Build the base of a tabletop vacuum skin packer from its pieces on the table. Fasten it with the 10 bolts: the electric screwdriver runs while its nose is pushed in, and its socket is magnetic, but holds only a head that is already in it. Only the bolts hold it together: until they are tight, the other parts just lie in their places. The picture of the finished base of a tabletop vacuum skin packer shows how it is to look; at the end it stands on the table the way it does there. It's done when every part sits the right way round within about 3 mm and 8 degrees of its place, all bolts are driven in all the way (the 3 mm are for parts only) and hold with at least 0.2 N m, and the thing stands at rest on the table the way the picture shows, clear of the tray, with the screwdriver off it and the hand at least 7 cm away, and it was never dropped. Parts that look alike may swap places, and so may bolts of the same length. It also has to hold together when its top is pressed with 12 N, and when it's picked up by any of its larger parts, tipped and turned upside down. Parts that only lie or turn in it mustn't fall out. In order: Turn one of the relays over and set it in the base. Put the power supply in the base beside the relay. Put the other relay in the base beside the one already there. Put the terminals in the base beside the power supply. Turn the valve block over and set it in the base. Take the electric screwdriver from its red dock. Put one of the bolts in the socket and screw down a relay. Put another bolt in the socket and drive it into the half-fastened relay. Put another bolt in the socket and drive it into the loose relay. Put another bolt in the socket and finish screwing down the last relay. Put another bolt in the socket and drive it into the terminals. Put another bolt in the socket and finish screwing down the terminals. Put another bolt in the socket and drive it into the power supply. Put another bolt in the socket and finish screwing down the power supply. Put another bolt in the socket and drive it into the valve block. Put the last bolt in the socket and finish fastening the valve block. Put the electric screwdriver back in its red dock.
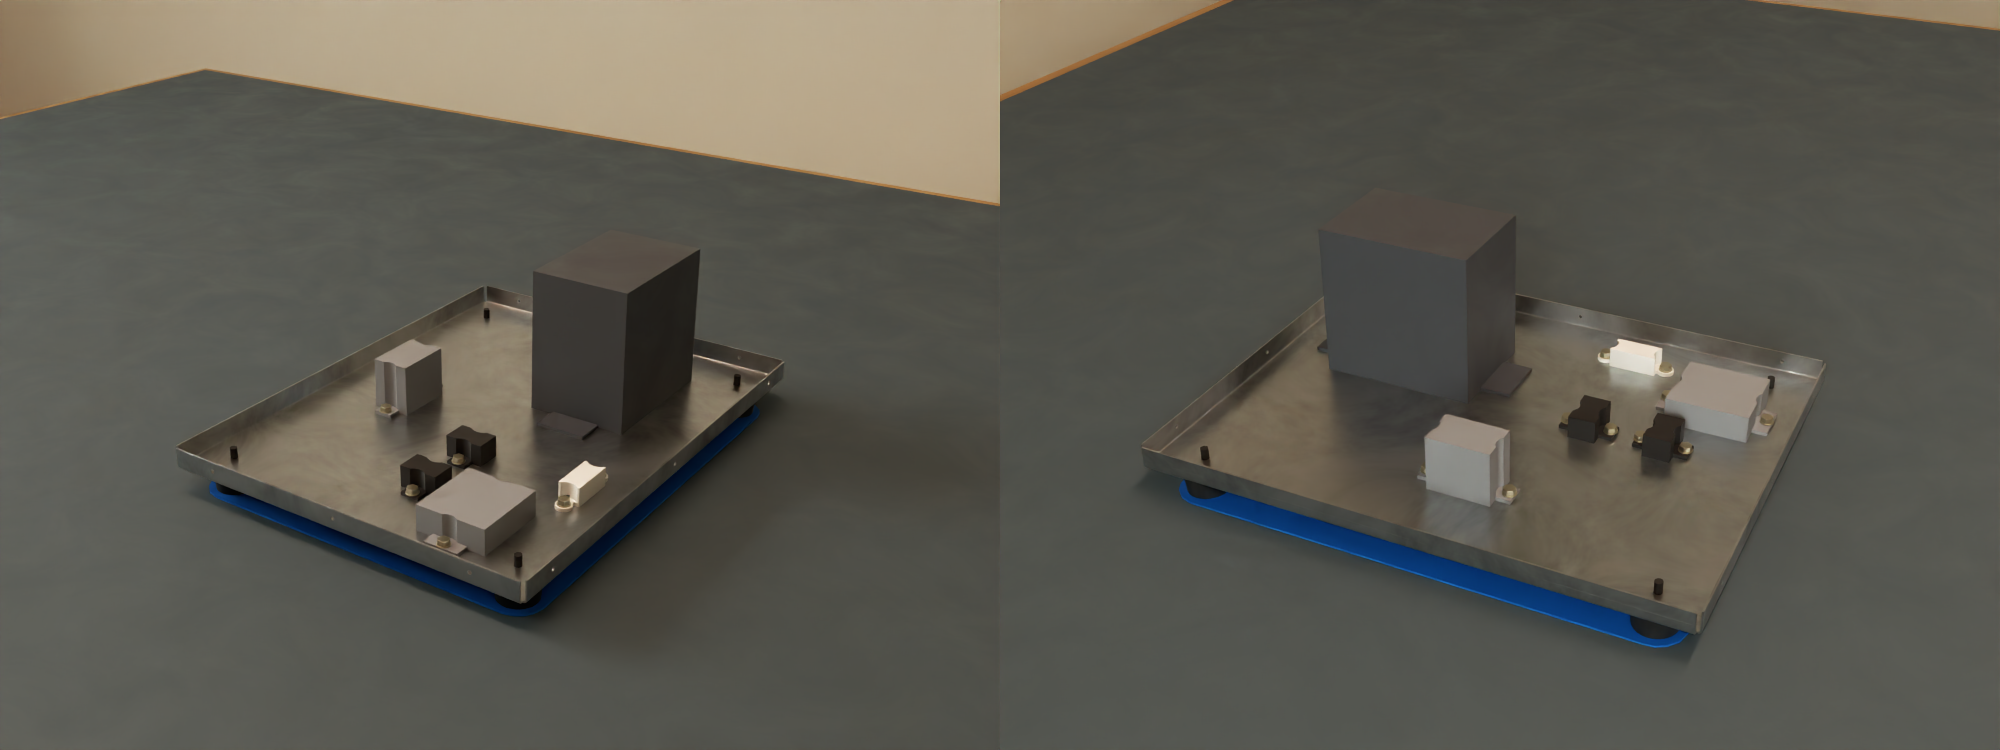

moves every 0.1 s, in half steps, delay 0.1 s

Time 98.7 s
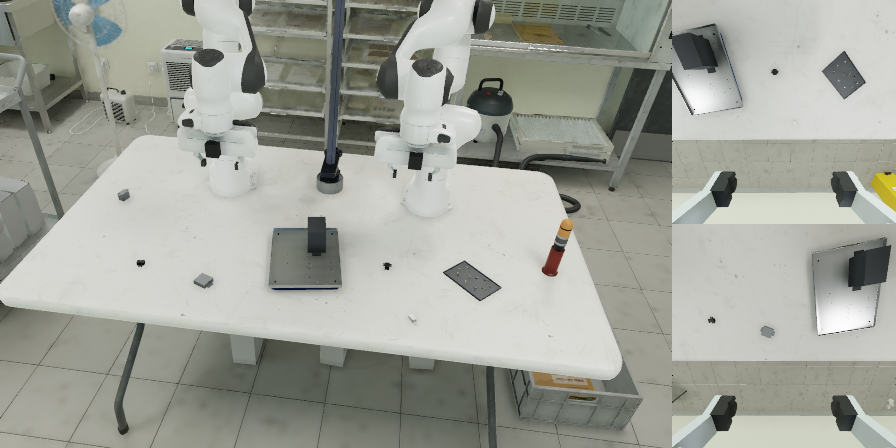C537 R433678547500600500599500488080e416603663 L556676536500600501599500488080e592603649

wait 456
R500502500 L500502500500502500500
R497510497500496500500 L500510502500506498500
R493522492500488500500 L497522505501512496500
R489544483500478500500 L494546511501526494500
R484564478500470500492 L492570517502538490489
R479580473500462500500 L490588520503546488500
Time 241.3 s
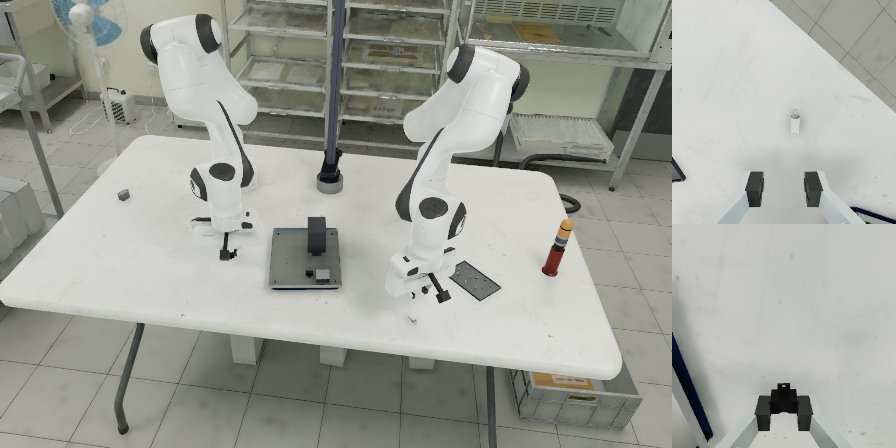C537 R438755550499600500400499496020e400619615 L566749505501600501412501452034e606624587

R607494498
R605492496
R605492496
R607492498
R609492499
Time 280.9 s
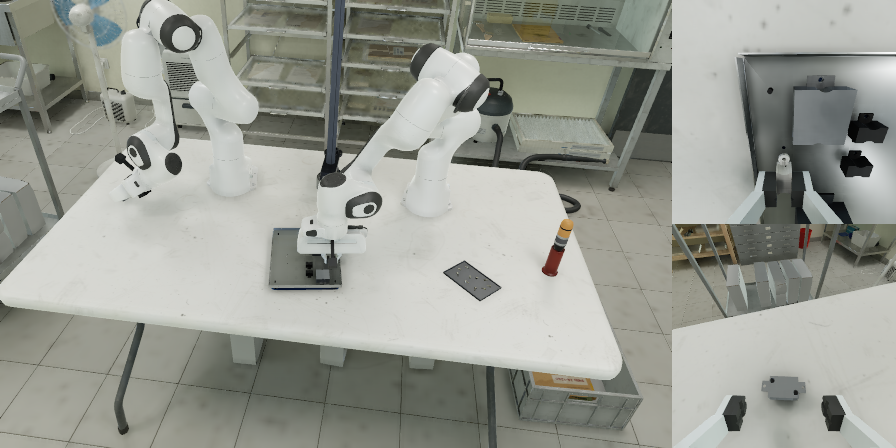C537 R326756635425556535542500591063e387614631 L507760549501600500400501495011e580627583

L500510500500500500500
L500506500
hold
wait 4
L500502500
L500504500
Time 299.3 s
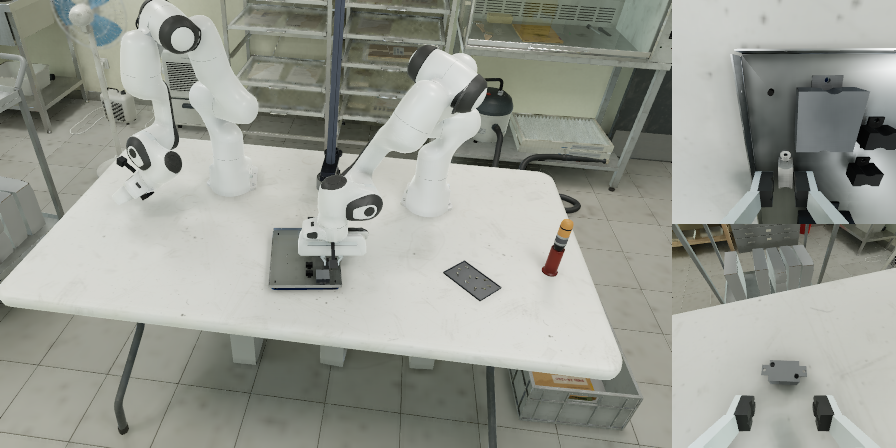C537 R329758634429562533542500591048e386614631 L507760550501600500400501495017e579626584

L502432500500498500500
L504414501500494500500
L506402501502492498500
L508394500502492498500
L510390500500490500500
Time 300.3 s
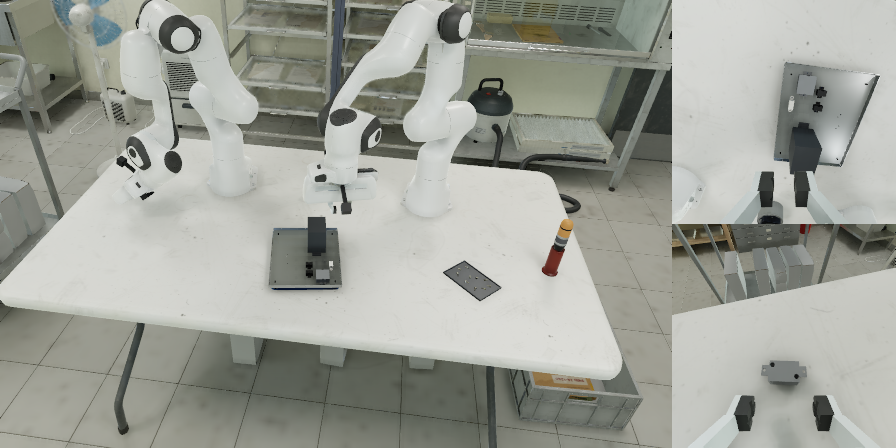C537 R329758634429562533542500591048e386614631 L512708550500600500402500481017e571606640

L512408501502482500500
L520430500500474500527
L532456503500464498500
L539478500502456498510
L544490497502450500500
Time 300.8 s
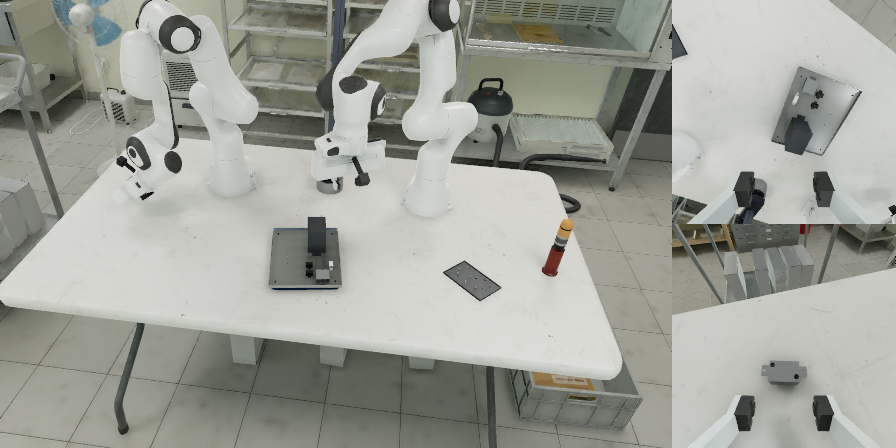C537 R329758634429562533542500591048e386614631 L518692551500600501411501454054e569608654

L545496489500444500500e483510521
L543498483500438498500
L544498477500434498500
L544498475500434500500e478506497
L547498473500434500500
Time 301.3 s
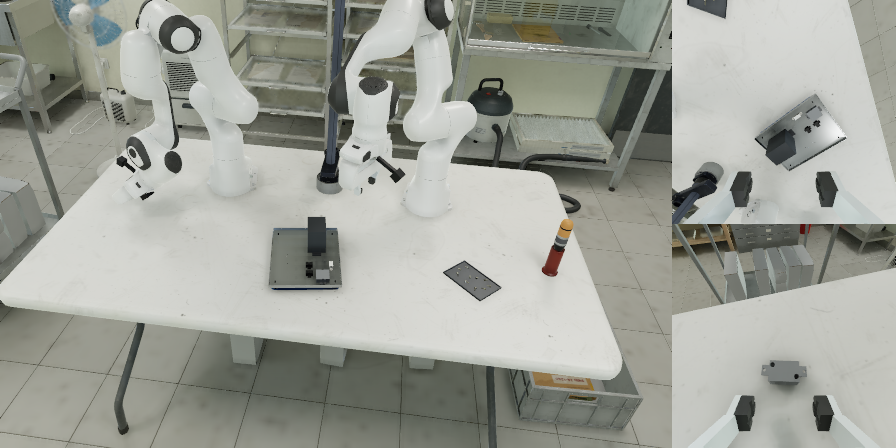C537 R329758634429562533542500591048e386614631 L530691546500600501452501412054e564610657

L549498472500432500500
L551500472500432500500e478506489
L553500471500434500500
L557500471498434502500
L561500472497434503500e480508490
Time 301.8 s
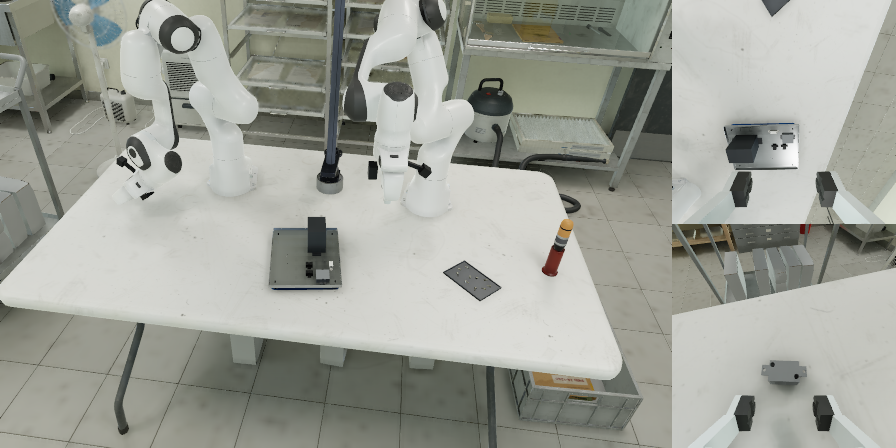C537 R329758634429562533542500591048e386614631 L545691538499600501515501401054e559611654

L561500472497434505500
L565500475494434509500
L568500478494434511500e485506495
L570498478493436515500
L572500481492438517500
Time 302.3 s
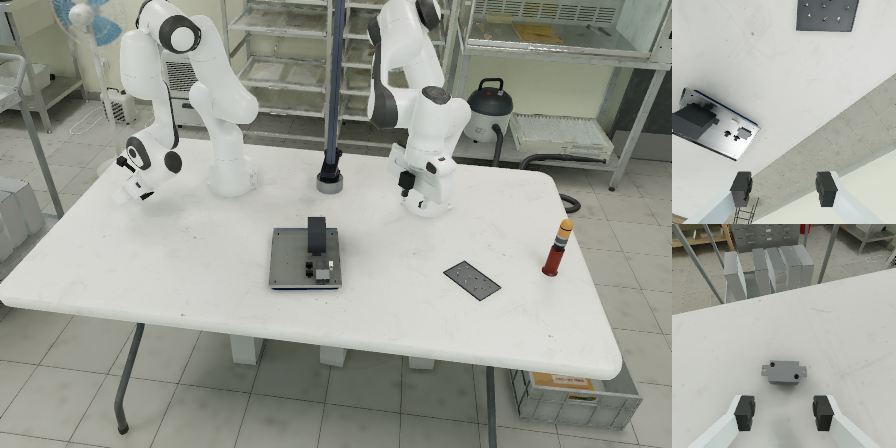C537 R329758634429562533542500591048e386614631 L562691532491599493571502429054e555613651

L573502485490438518500e491504496
L572502487490438520500
L574500487491438523500
L559500492496454518500e501498488
L527500498498480508500
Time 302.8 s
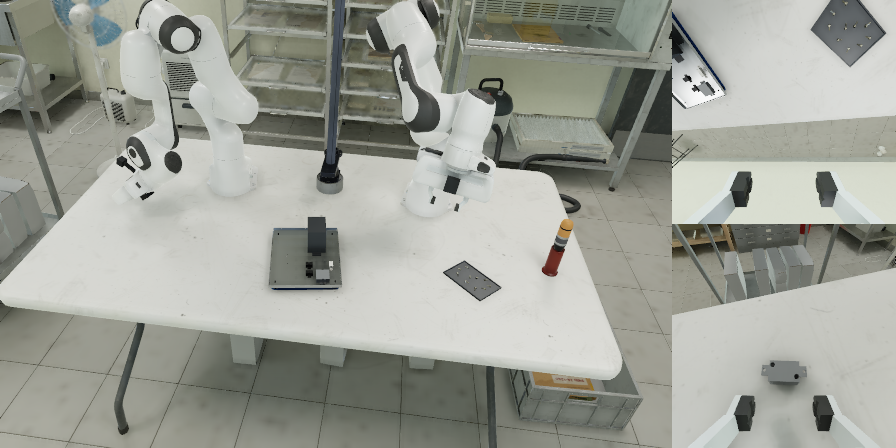C537 R329758634429562533542500591048e386614631 L581692528480596479596515477054e554613649

hold
hold
hold
L500500500500500500500
hold
L515500497499488506500
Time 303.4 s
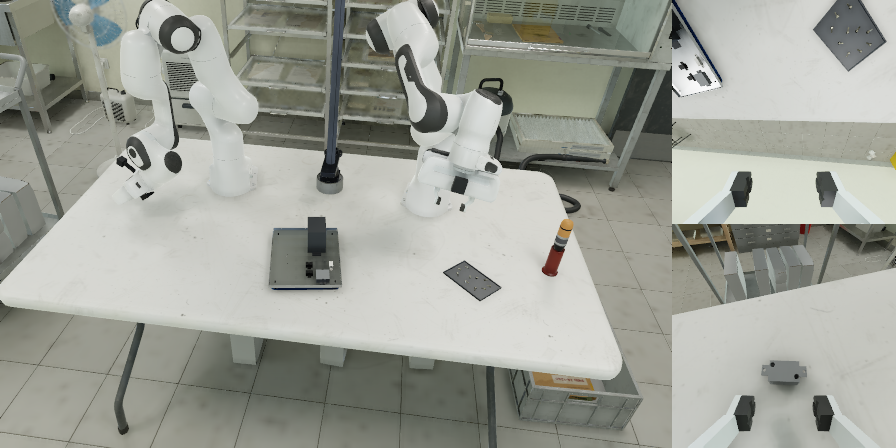C537 R329758634429562533542500591048e386614631 L581691528480595478596515478054e554613649

R498500500 L544498495497466516500
R498498500 L569498494497450526500e510494482
L578498498498444530500
L579498503500444531500
L574498506502448531500
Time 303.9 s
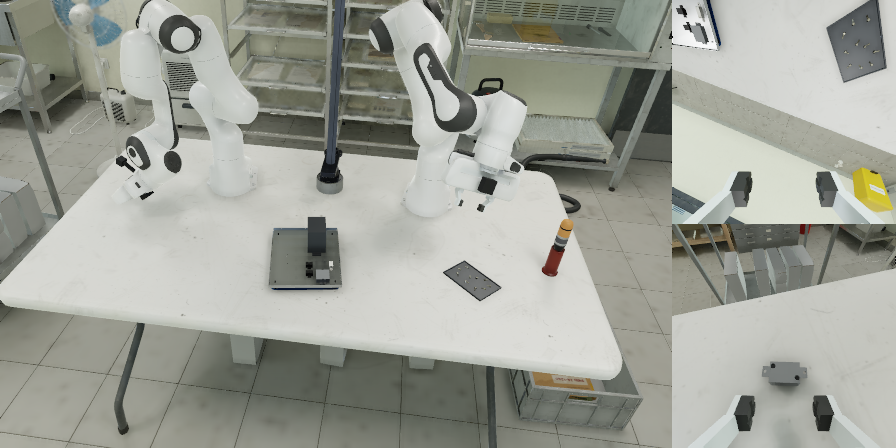C537 R329758634429562533542500591048e386614631 L598691527472590466591536519054e557611645

L572498507501450533500e519490479
L574500510501450535500
L572500509501452535500
L569500511505454536500
L566498514507458536500
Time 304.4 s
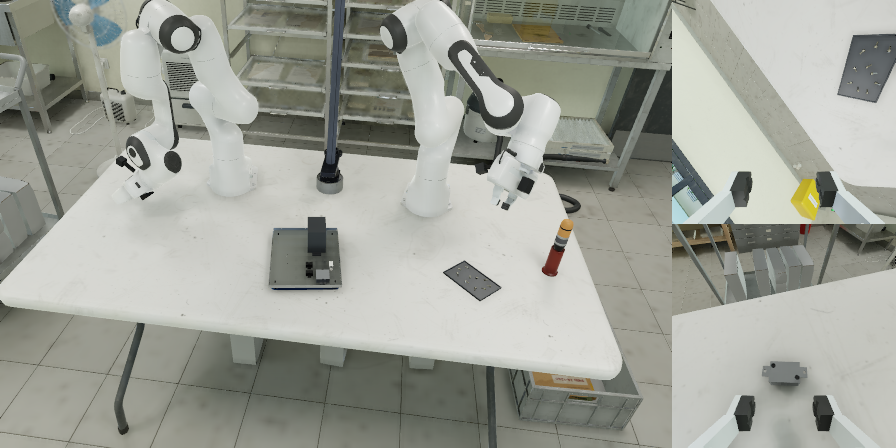C537 R329758633429562533542500591048e386614631 L617691530463580452557560556054e564608639

L565498520507460536500e529490480
L561500521506460538500
L559500521504462538500
L557500520506464538500
L555498520509468537500
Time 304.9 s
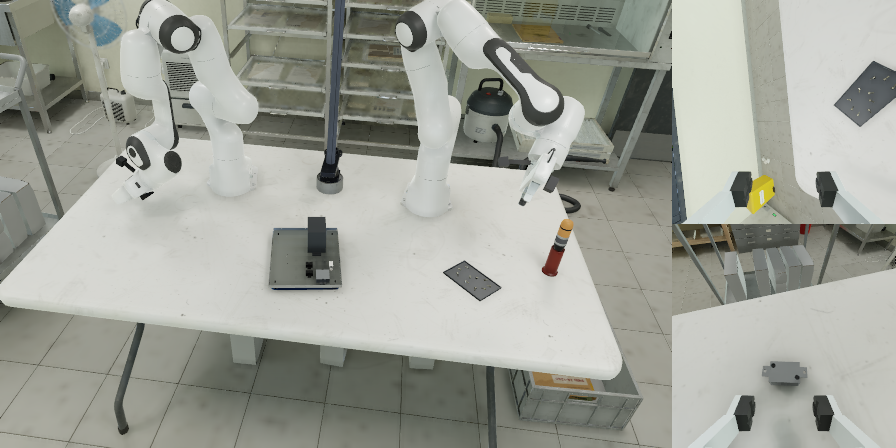C537 R329758633429562533542500591048e386614631 L634690535456568441508568573054e574605635

L551498521509470537500
L547496520509472537500
L543498519509474537500
L539500519507476534500
L537500518505478532500
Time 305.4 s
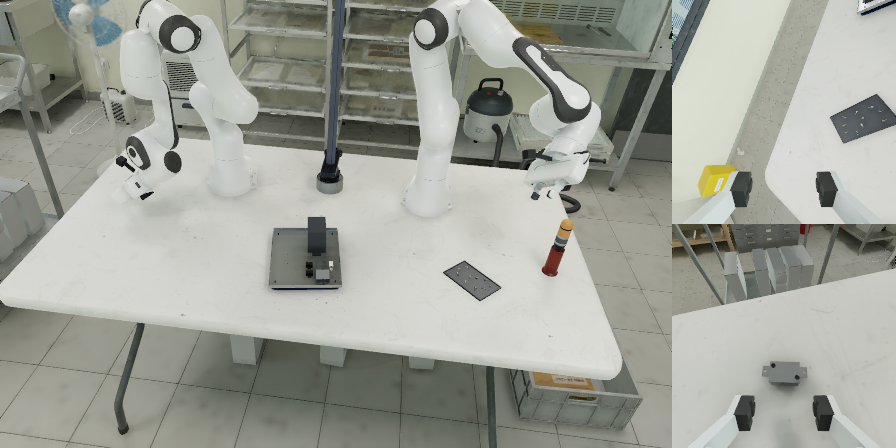C537 R329758633429562533542500591048e386614631 L646690540451557434467557575054e584604633

L535498518505480532500
L531498519508482530500
L528498520508482530500
L526498520508484528500
L525500518508486528500
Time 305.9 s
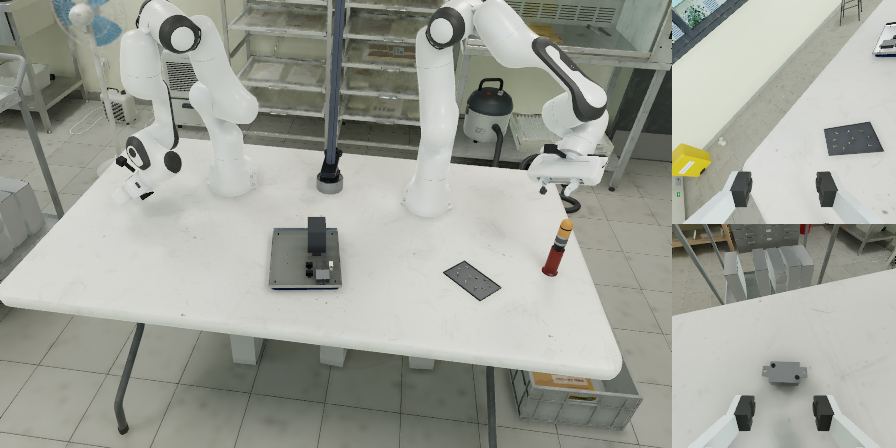C537 R329758633429562533542500591048e386614631 L655689546448548429439538570054e591603633

L523500515506488528500
L525502518504488528500
L524500520502490527500
L524498520500490527500
L528498524498490528500
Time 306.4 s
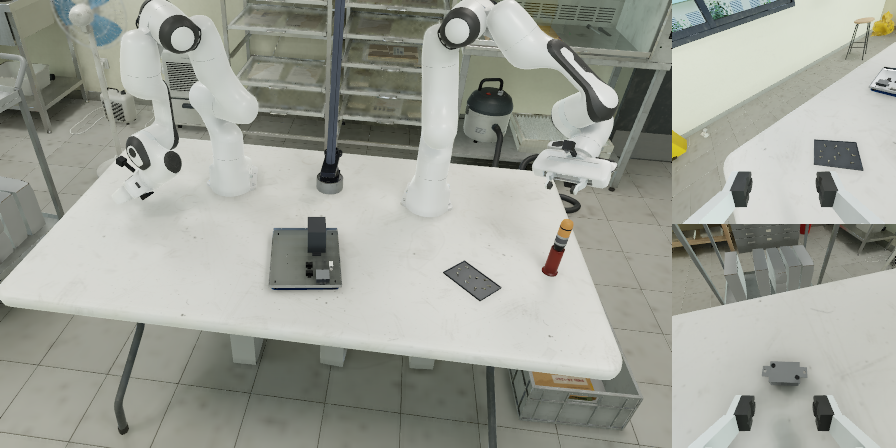C537 R329758633429562533542500591048e386614631 L661689551445537425425517564054e600604633

L535498530494492529500
L542500535488494528500
L545504536486494528500
L547512539484496527500
L547524539480498524500
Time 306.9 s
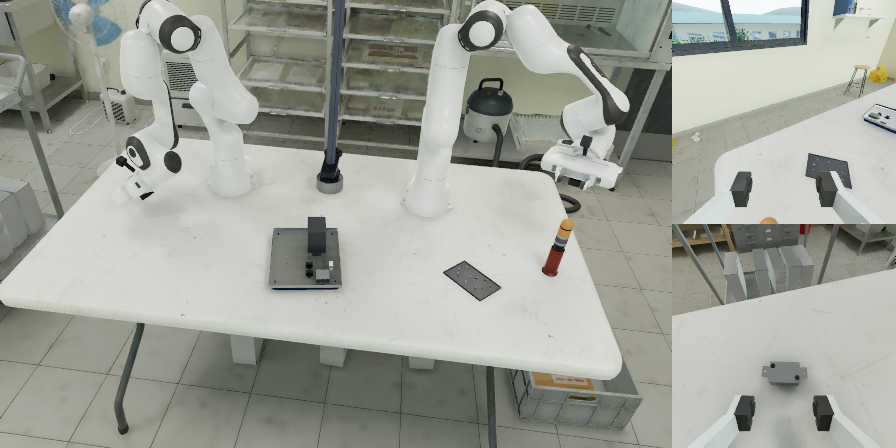C537 R329758633429562533542500591048e386614631 L672690560443515419419502558054e615607633

L544544534479498520500e596536512
L532568523485500513500
L520590512490500508500
L511604504495500505500
R500500500 L508610502495500503500
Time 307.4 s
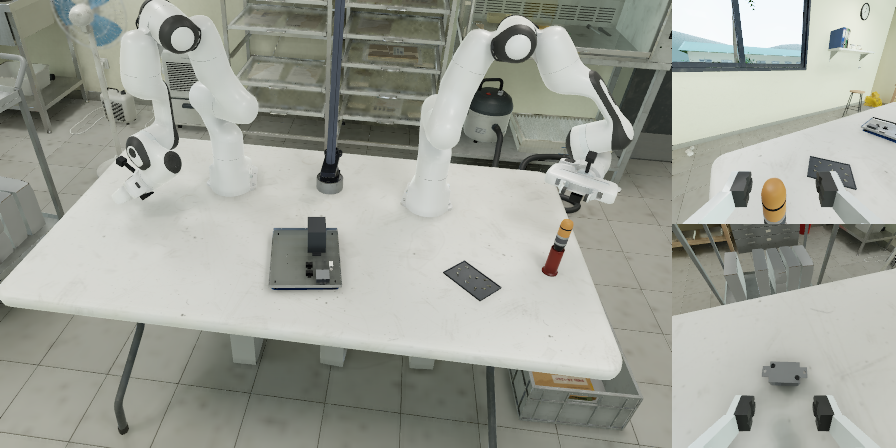C537 R329758633429562533542500591048e386614631 L680709565442499418418500558054e639618635

L510608500496500501500
L512604501498498502500
L512592501499498504500e559566502
L508572500
L506546501500500500500
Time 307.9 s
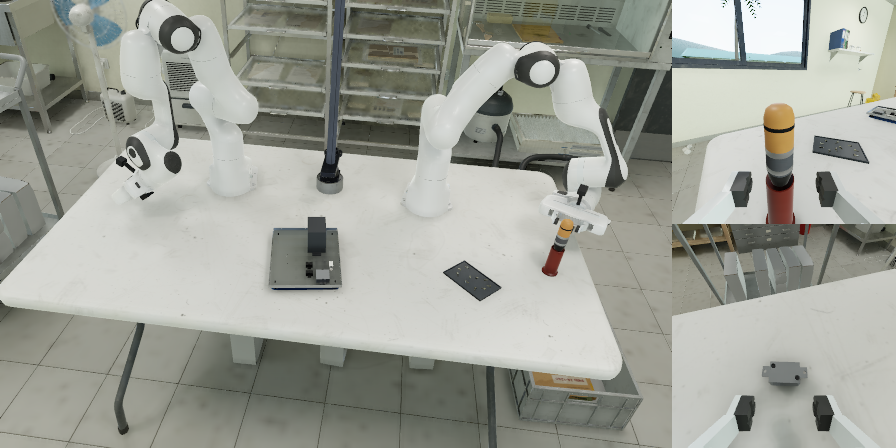C537 R328758634429562533542500591048e386614631 L683735566442494418418499558054e657636634

L502522500
hold
hold
hold
hold
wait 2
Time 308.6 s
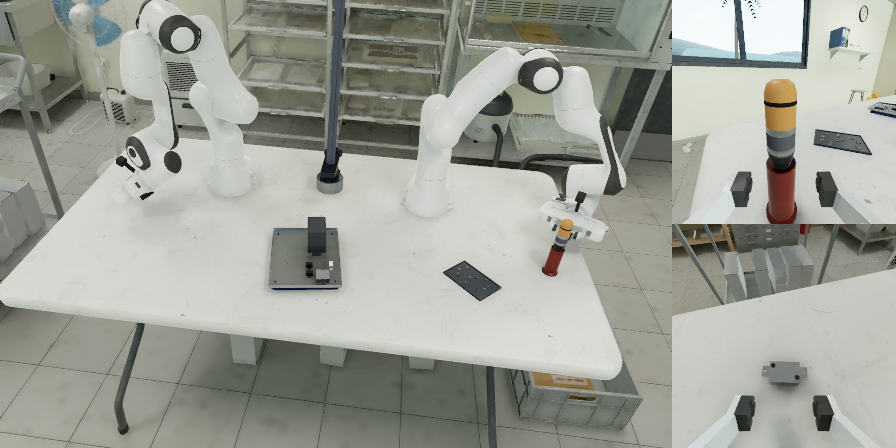C537 R329758633429562533542500591048e386614631 L683738566442495418418500558054e659638634

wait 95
R500500502500500500496
R495508503500502500500
R491518504500504500500
R489526506500504500497
R486526509500504502500
R486520507
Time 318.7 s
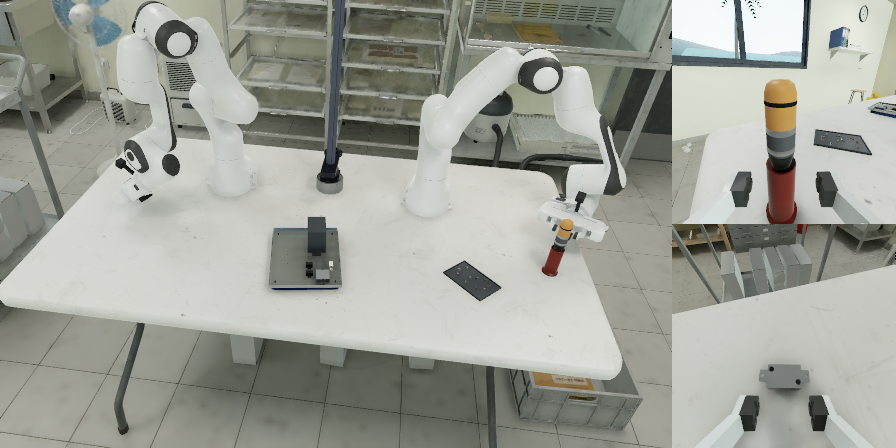C537 R326762635429562535544500590041e382618626 L683738566442495418418500558054e658638634

R489512506
R493506503
R498502502500500498496
hold
R498500500500500500496
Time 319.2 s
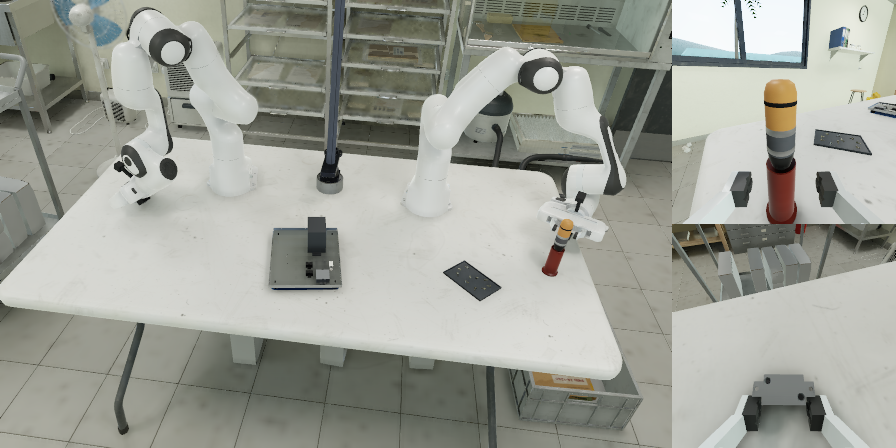C537 R324764636430562535545500589037e380620624 L683738566442495418418500558054e658638634

hold
R500500500500500500496
hold
R500500500500500500496
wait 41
R500498502498500498500
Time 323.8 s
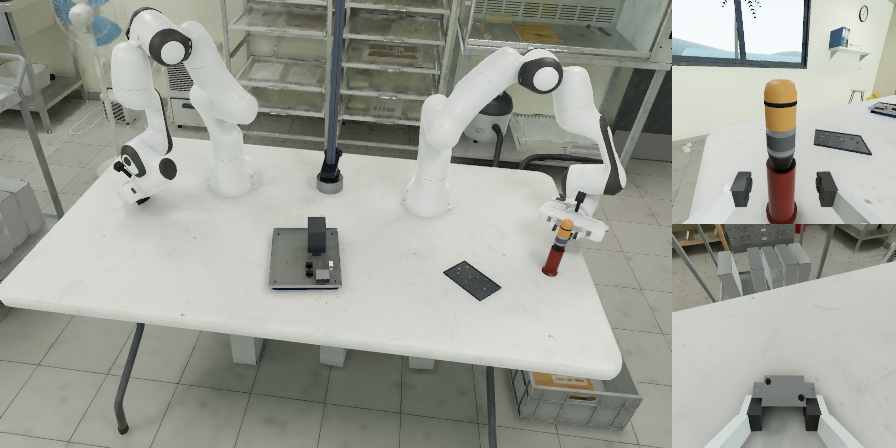C537 R324765636430562535545500589031e380620624 L683738566442495418418500558054e658638634

R500496502496502491500
R500490502490508481500
R500488500484512472500
R502488502478516460500
R502488502473518455500
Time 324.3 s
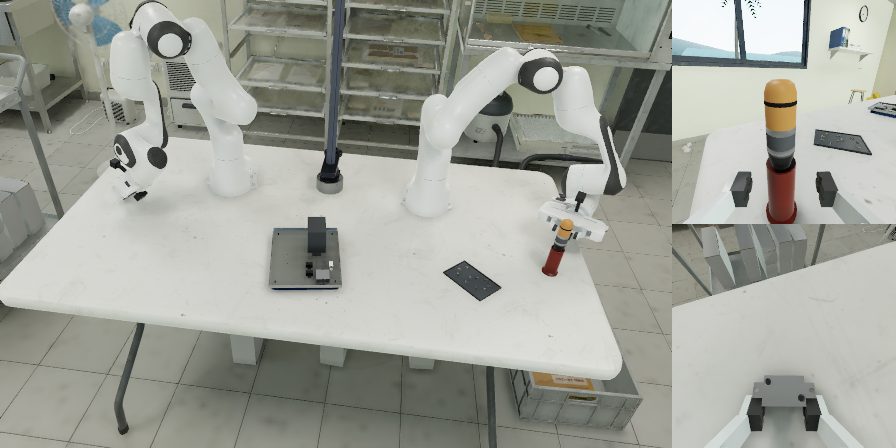C537 R325762636447578533552499585031e380616633 L683738566442495418418500558054e658638634

R498488500473514462500
R498492498476512468500
R498494498479510473500
R498494498481510475500e489496532 L500500500
R497494497480510477500
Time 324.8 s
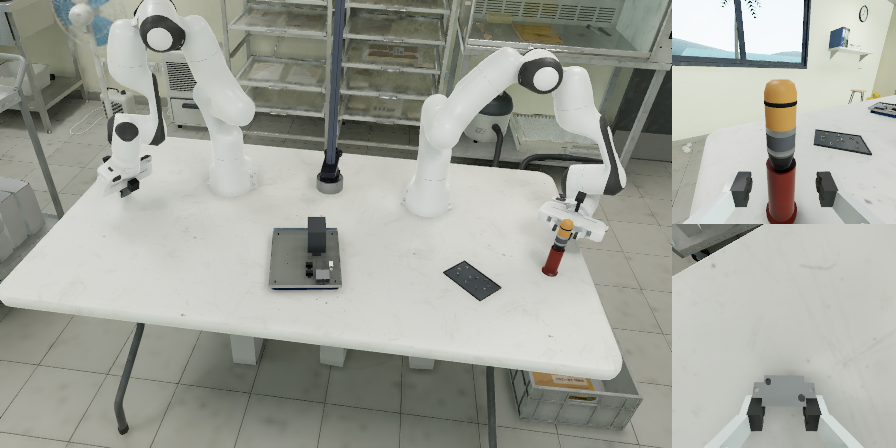C537 R325760636477595520561499579031e377614642 L683738566442495418418500558054e659638634

R496494499478510479500
R498496502480510479500
R498496502480510479500
R500498500480512479500
R500498500478512479500
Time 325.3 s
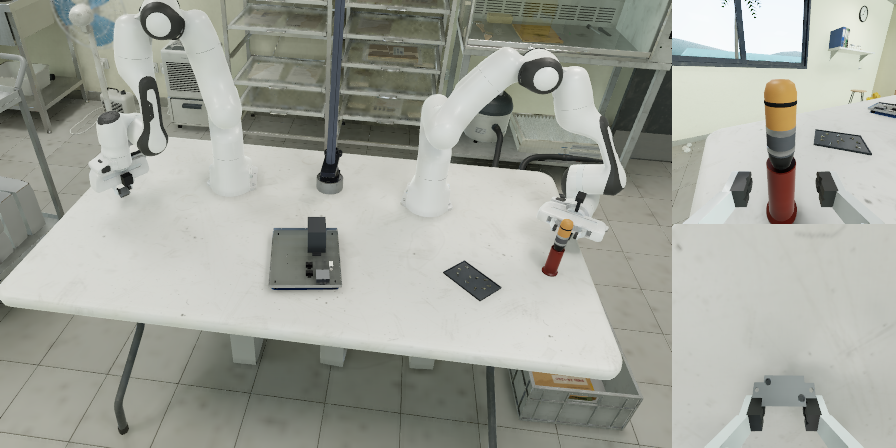C537 R324760636498600503568500573031e375613656 L683738566442495418418500558054e659638634

R502500500478510479500
R500502500476512477500
R500504500468516469500
R498506498457518462500
R497506497455520464500
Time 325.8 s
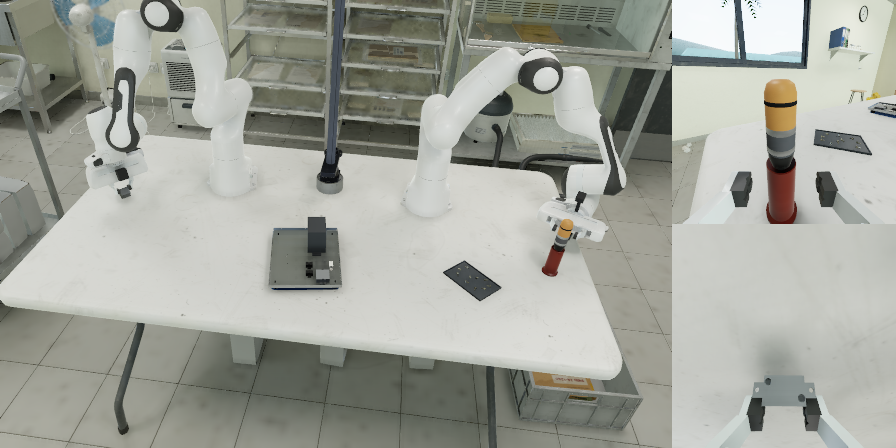C537 R324760636522594475577499564031e370616673 L683738566442495418418500558054e659638634

R497508497458518468500 L500500498
R496510499468514477500
R498512500479508485500 L500500500
R500510502489504494500
R502508502
